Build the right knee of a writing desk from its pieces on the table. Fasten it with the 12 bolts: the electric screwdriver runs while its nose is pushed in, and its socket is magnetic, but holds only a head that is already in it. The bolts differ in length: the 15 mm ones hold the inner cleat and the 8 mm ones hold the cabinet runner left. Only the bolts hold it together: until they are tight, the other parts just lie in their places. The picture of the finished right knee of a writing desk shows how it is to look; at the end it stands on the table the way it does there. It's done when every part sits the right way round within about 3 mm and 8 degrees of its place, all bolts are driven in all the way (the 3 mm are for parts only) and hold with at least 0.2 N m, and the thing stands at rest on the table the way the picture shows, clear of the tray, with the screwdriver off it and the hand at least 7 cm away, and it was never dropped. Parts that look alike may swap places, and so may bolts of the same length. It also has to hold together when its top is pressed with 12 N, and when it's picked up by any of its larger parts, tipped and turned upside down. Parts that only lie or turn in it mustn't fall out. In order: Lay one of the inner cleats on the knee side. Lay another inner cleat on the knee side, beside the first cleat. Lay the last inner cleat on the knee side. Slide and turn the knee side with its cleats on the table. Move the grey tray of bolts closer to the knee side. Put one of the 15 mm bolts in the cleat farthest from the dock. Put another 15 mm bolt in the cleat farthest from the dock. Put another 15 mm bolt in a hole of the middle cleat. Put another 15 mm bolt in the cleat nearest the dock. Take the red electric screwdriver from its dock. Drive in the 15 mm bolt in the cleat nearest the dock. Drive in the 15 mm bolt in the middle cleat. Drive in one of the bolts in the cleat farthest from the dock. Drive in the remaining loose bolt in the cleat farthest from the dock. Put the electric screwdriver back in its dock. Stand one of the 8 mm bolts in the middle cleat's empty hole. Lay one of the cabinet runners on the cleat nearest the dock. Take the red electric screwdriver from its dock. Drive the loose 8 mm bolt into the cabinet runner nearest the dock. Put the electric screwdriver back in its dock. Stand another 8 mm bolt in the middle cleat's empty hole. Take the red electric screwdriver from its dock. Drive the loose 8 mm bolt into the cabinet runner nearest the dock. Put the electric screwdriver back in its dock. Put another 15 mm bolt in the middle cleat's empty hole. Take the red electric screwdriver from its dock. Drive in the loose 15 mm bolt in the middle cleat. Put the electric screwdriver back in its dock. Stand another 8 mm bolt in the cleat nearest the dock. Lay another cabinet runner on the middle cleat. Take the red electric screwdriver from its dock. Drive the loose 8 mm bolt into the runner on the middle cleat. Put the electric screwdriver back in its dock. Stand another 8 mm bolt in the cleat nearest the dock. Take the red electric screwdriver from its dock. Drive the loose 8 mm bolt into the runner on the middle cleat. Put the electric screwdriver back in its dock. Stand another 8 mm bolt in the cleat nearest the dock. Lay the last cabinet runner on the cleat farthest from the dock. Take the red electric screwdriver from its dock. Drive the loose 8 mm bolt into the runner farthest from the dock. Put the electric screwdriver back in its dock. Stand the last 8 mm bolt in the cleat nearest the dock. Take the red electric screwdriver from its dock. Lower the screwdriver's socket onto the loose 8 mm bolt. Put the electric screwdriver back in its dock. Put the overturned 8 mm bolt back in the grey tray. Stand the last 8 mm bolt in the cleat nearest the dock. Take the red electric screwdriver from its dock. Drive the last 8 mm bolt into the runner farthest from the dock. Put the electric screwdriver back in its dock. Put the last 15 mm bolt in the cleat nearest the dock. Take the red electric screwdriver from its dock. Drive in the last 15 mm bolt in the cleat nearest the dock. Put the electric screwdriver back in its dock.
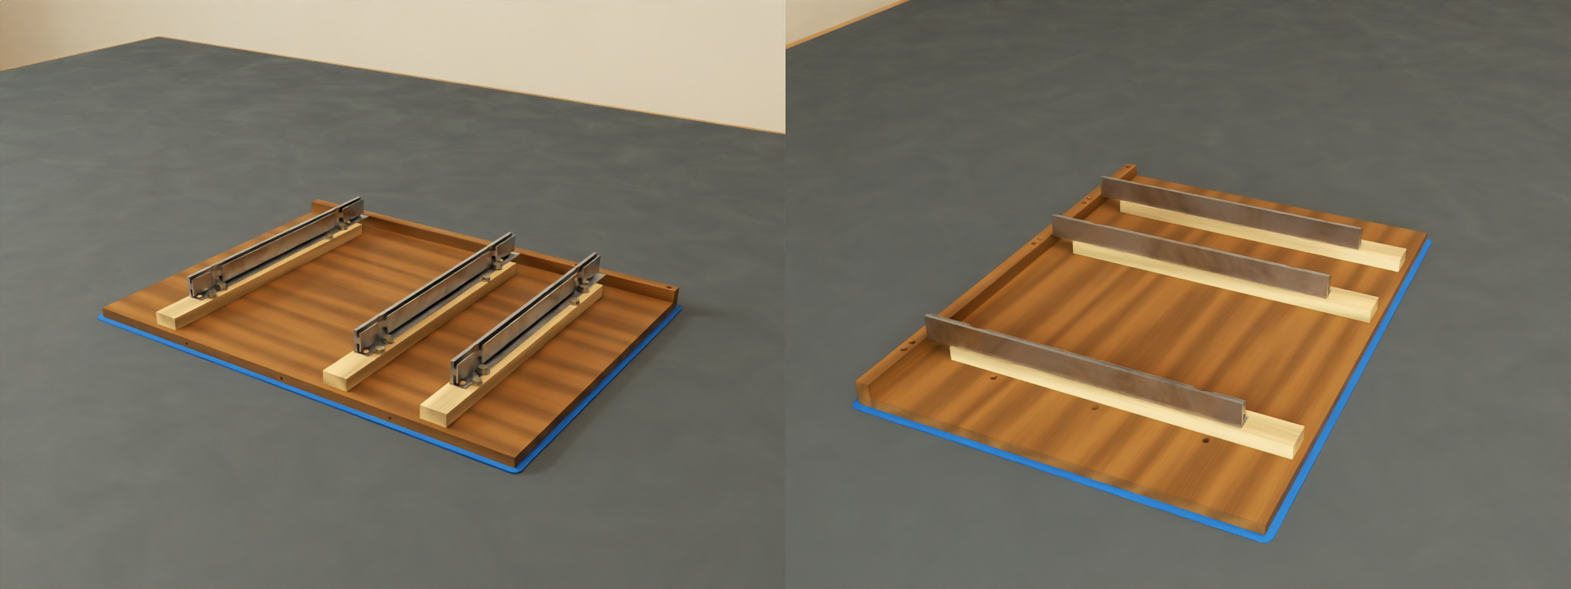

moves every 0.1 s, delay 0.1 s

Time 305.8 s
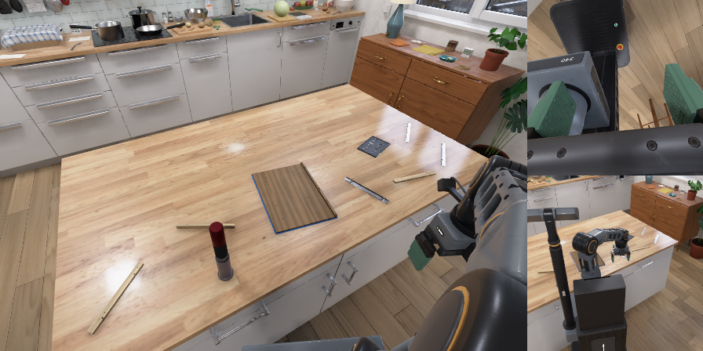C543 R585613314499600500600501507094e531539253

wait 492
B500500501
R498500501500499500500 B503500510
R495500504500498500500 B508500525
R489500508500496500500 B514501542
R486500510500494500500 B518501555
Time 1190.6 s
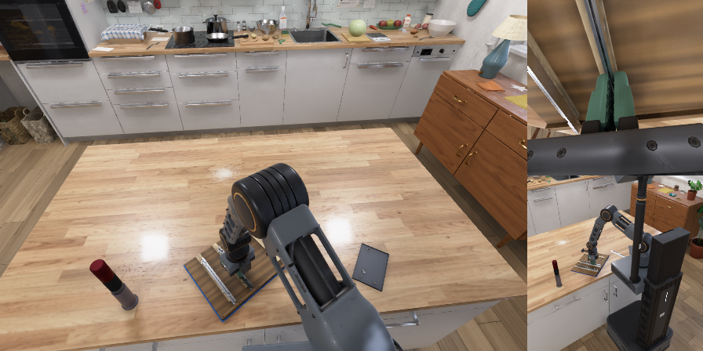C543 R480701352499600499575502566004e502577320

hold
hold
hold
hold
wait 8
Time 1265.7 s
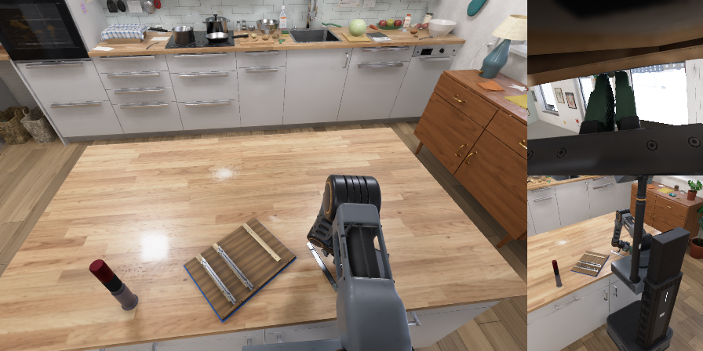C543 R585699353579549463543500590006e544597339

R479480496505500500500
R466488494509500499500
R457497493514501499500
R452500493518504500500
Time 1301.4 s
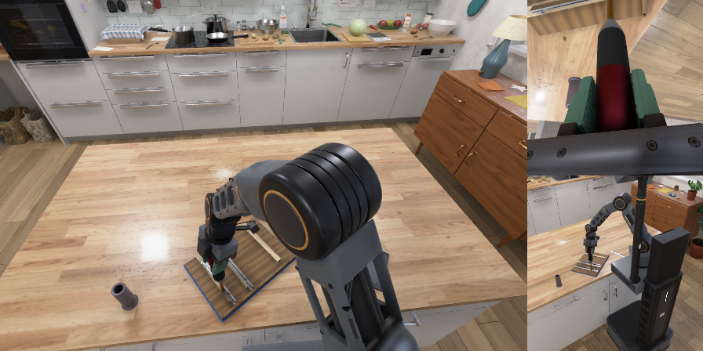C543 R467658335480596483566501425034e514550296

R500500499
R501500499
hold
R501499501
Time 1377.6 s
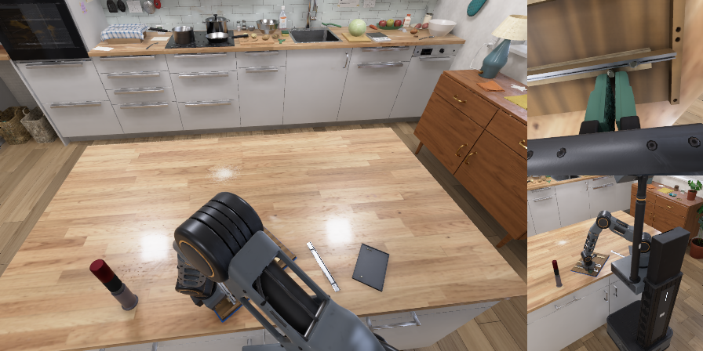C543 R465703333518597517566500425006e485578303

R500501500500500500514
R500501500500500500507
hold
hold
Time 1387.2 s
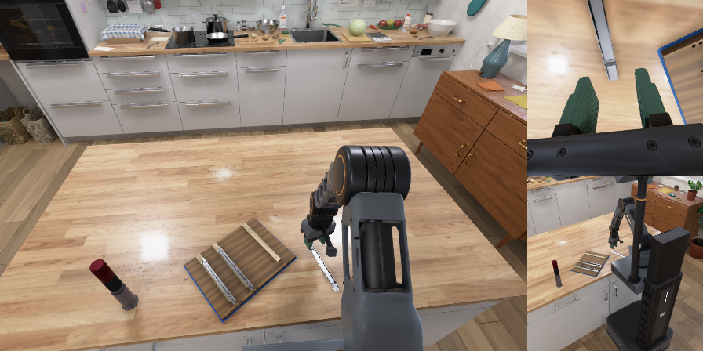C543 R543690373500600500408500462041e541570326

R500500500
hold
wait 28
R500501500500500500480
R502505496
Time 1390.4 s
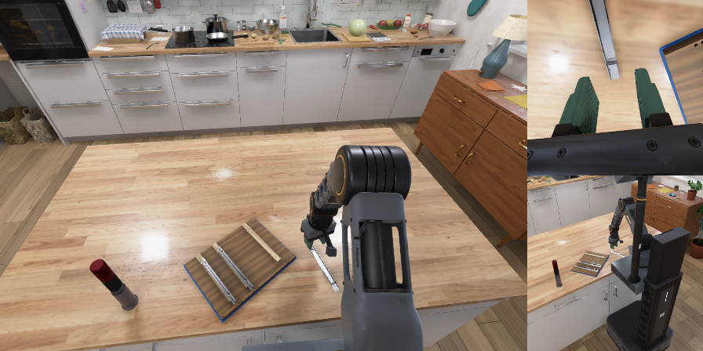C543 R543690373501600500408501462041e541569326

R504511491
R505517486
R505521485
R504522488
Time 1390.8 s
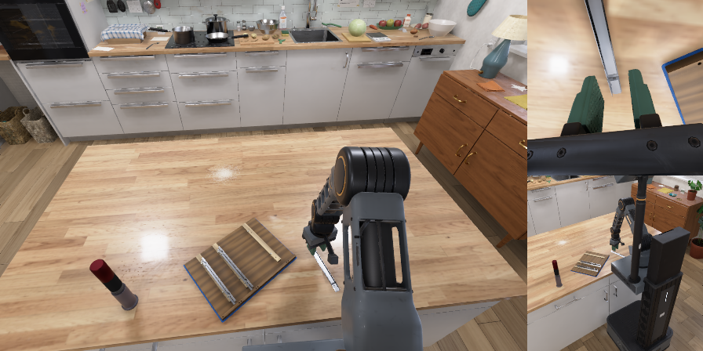C543 R545696368501600500408501462025e542571327

R503519493
R502515497
R501510500
R501505500
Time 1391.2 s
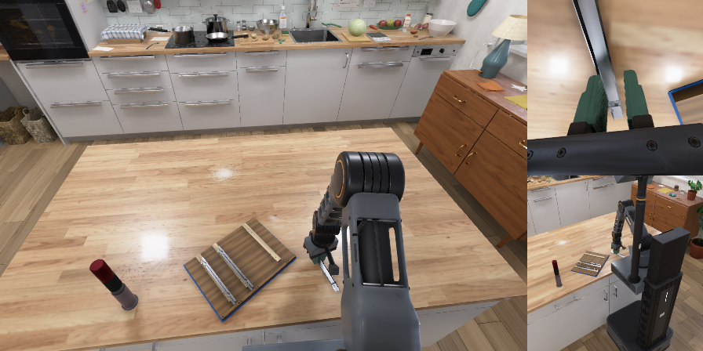C543 R546703366501600500408501462021e544576330

R500502500
hold
hold
hold
hold
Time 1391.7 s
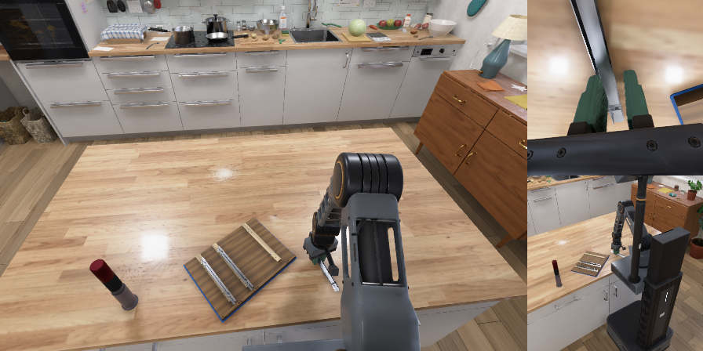C543 R546704366501600500408501462021e544577331

R501500500
R502501500
R503501500
R503501500
R503502501
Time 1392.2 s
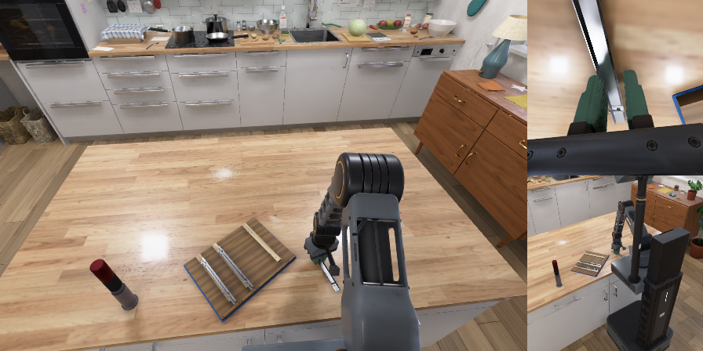C543 R547704366501600500408501462021e544577331

R503502501
R503503500
R502503500
R501503500
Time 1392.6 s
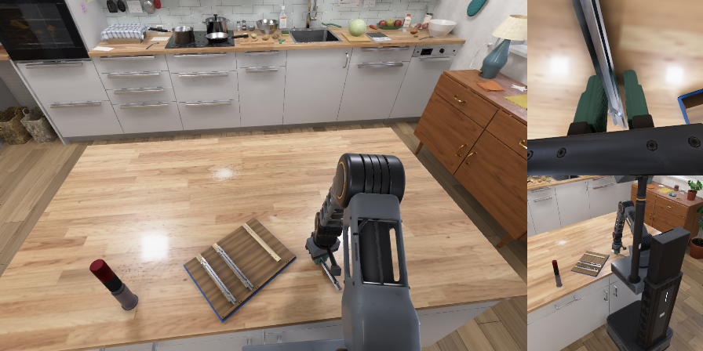C543 R548705366501600500408501462021e545578331

R501502501
hold
R501501501
R502499501
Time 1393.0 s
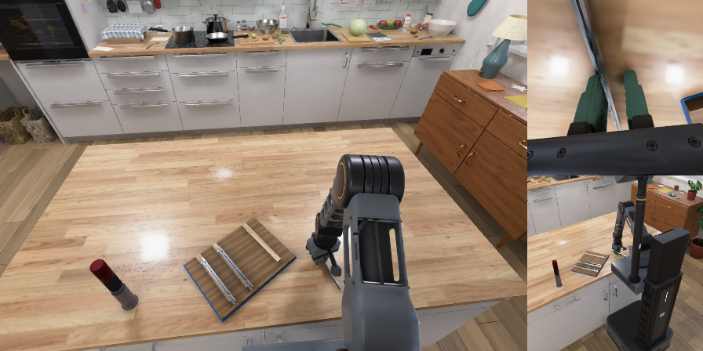C543 R548706366501600500408501462021e545579332

R503498501
R503498501
R503498502
hold
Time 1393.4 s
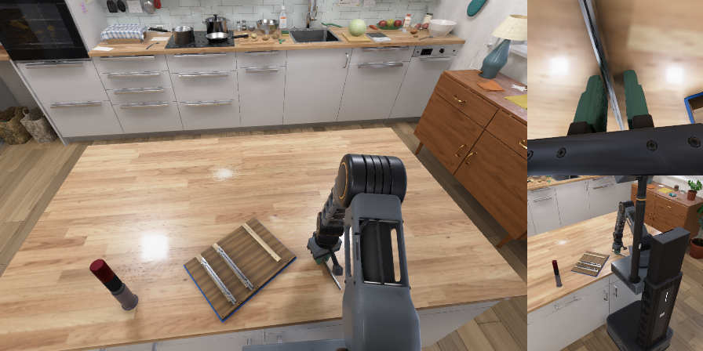C543 R549706367501600500408501462021e546579331

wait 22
R500500500500500500479
hold
hold
hold
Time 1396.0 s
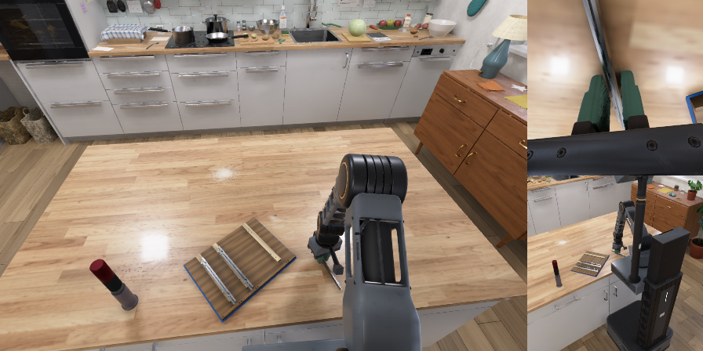C543 R550705367501600500408501462011e546579331

hold
hold
hold
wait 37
R500498500
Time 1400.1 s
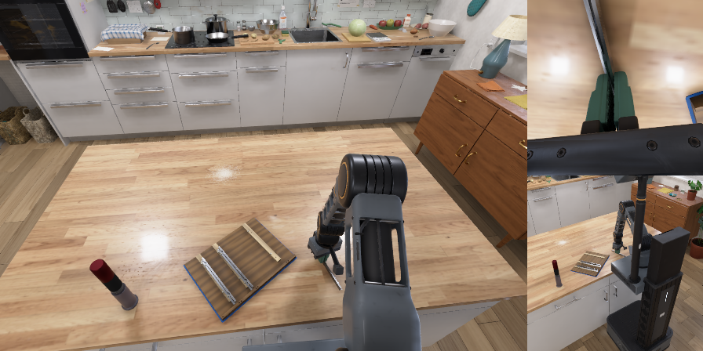C543 R550705367501600500408501462004e546579331

R500490499
R499482499500499500500
R494477500499495500500
R489477501499488500500
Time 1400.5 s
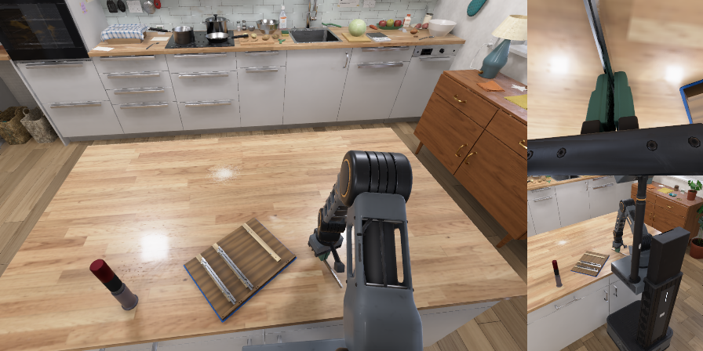C543 R549700367501600500408501460004e546575330

R487483502500478500500
R488489501500470500500
R488493501500466500500
R488494501500466500500
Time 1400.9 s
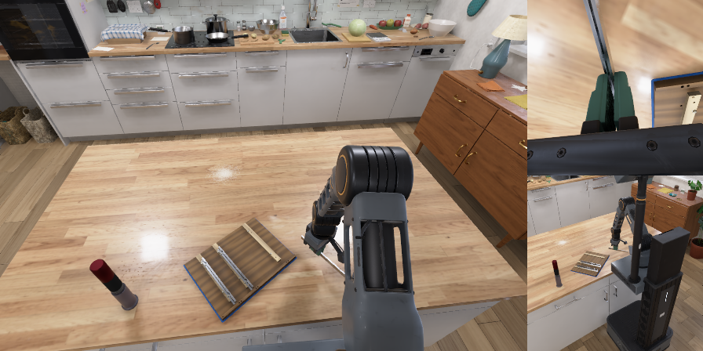C543 R544693367501600500428501430004e542570326

R488496500499466500500
R489498500499466500500
R491498501500467500500
R491498502500467500500
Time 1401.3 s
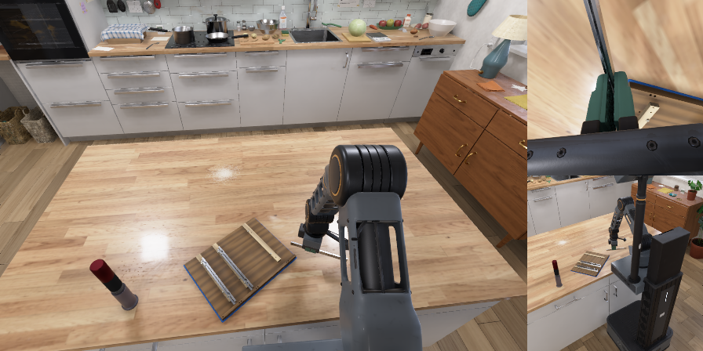C543 R539692367500600500472500404004e539569325

R490497502500466500500
R489497502500466500500
R490497502500466500500
R491498502500466500500
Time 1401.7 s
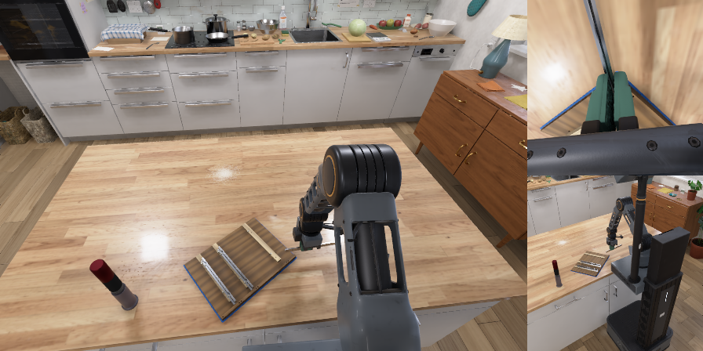C543 R535691368500600500523500403004e537568325

R491498501500466500500
R491497500500466500500
R491497500500466500500
R491498500500466500500
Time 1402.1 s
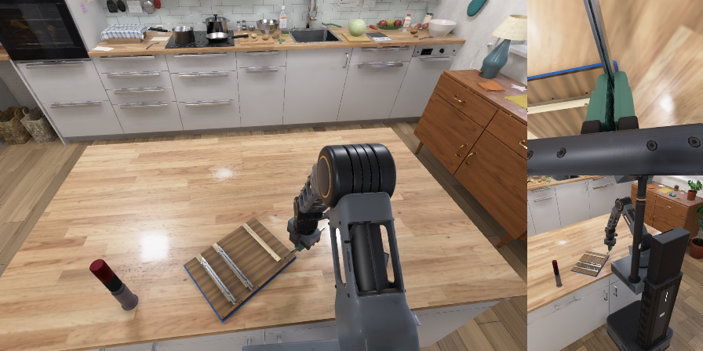C543 R531690369500600501569500427004e535568324

R490498501500467500500
R489497502500466500500
R490497501500467500500
R490497501500466500500
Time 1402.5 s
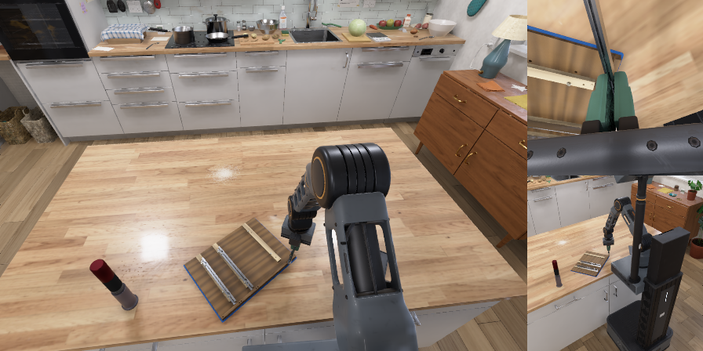C543 R526689369500600500595501470004e532568324

R489497501500466500500
R489497502500466500500
R489497502500466500500
R488497501500467500500
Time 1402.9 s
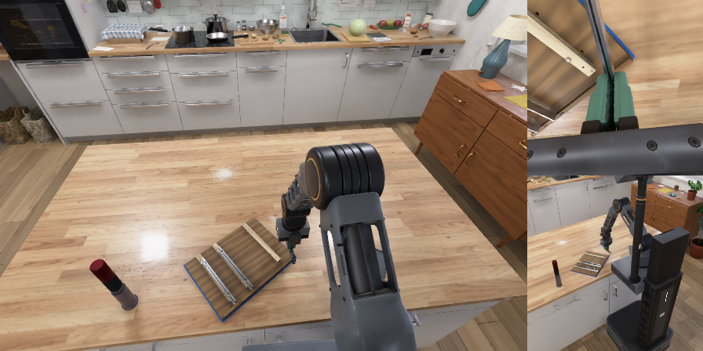C543 R522688370499600500598501521004e530567323

R486497501500468500500
R486496501500471500500
R488496501500481500500
R490497501500491500500
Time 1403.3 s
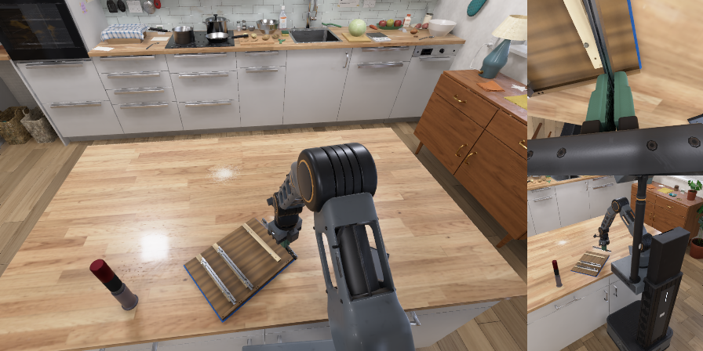C543 R516686370499600500579501562004e527567323

R494499500500497500500
R498500500500499500500
hold
hold
hold
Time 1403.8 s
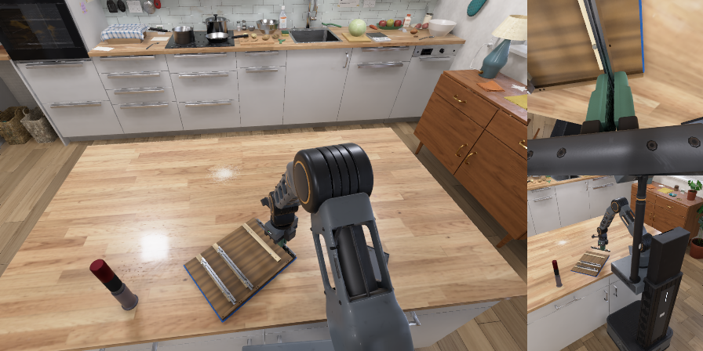C543 R514686370500600500575501566004e525567322

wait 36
R498503501
R494507502
R489514504
R484520506
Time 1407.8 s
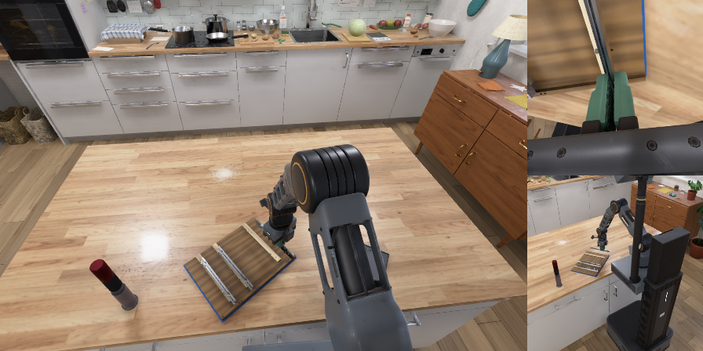C543 R512688371500600499576501566004e524569323

R484522506
R488519506
R493515504
R497512501
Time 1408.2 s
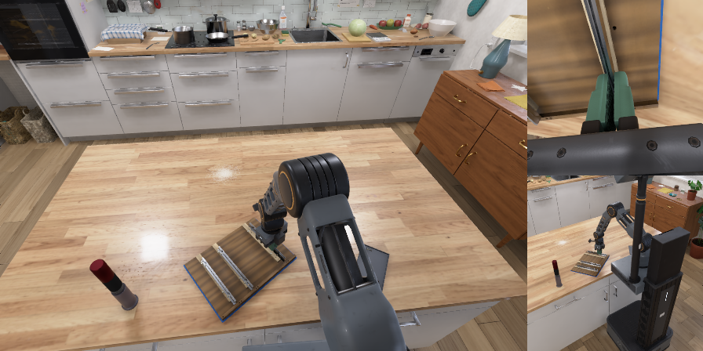C543 R506697373500600499575501566004e520576328

R499507500
R500502500
hold
R501500500
hold
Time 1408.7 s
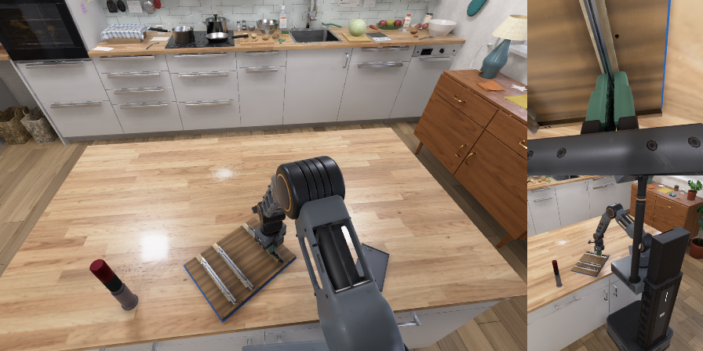C543 R506700373500600500575501566004e519579329

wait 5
R500500500
R499501500
R499502500
R499503501
hold
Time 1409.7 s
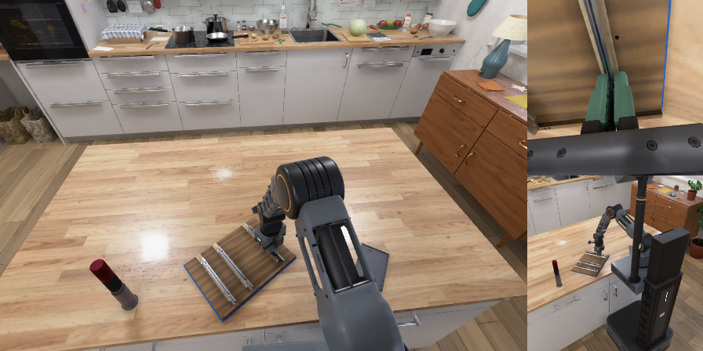C543 R505700374500600500575501566004e519580329

R500502500
hold
R501501500
R501501500
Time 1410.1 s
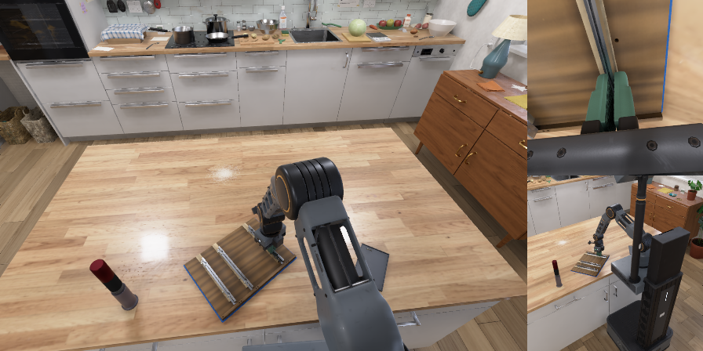C543 R505701374500600500575500566004e519580330

hold
R501500501500500500500
R500500500
hold
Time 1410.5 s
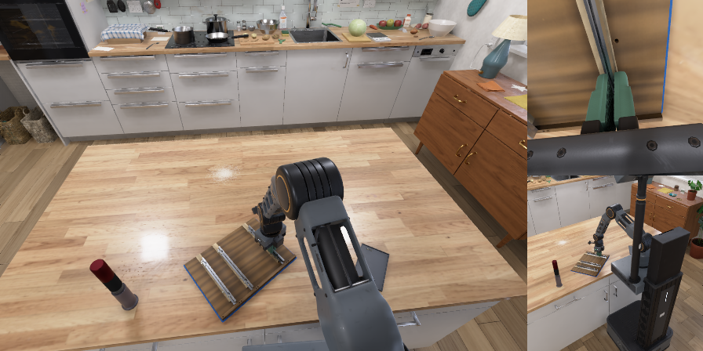C543 R506701374499600499575501566004e519581330

R500500500
hold
hold
hold
